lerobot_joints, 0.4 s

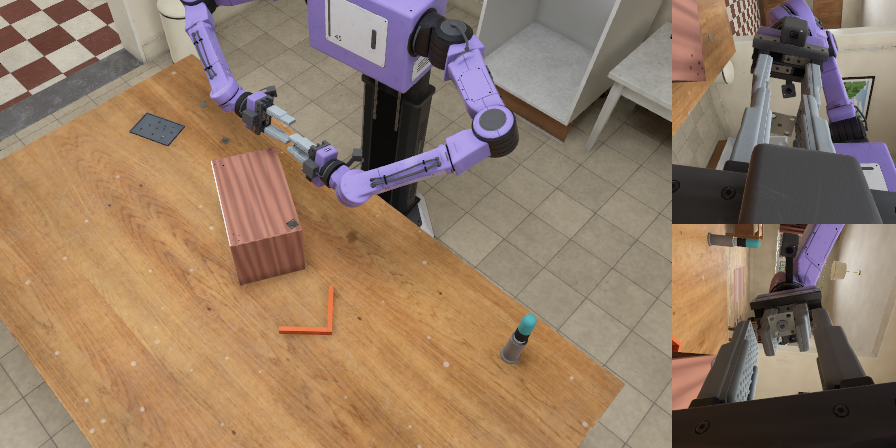R joints 72 54 85 114 13 -36 -32, 427 17 1052, -1 100 -1, -27 1 96, 44. L joints 90 58 68 103 25 -63 -23, 456 66 1056, -14 -99 -5, -27 -1 96, 23. Torso joints 789. Base. Camera 1186 779 2122, -46 -37 -81, -62 78 0
{"right_j1.pos": 71.6, "right_j2.pos": 54.2, "right_j3.pos": 85.2, "right_j4.pos": 113.9, "right_j5.pos": 13.1, "right_j6.pos": -35.6, "right_j7.pos": -32.4, "right_grip.pos": 47, "left_j1.pos": 89.5, "left_j2.pos": 57.5, "left_j3.pos": 68.2, "left_j4.pos": 102.8, "left_j5.pos": 24.6, "left_j6.pos": -62.7, "left_j7.pos": -23.2, "left_grip.pos": 24, "t1.pos": 789.1, "forward.pos": 0.0, "left.pos": 0.0, "turn_left.pos": 0.0}

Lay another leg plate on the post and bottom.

{"right_j1.pos": 71.6, "right_j2.pos": 54.2, "right_j3.pos": 85.2, "right_j4.pos": 113.9, "right_j5.pos": 13.2, "right_j6.pos": -35.7, "right_j7.pos": -32.4, "right_grip.pos": 47, "left_j1.pos": 89.5, "left_j2.pos": 56.9, "left_j3.pos": 68.5, "left_j4.pos": 102.9, "left_j5.pos": 24.8, "left_j6.pos": -61.9, "left_j7.pos": -23.4, "left_grip.pos": 21, "t1.pos": 789.1, "forward.pos": 0.0, "left.pos": 0.0, "turn_left.pos": 0.0}
